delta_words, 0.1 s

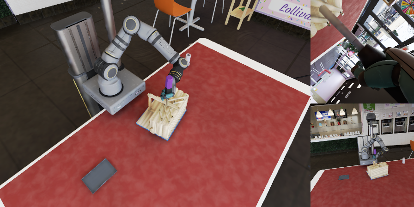R 26 669 566, -88 12 -46, 47 10 -88, 0, tips 31 55 86, 16 28 62, 5 28 61. Base. Camera 946, 1 79 61, 100 -1 0

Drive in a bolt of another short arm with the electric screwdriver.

R left 3 up 1 near 1 tipaway 0t498508495i502508480m500509485 B500500500
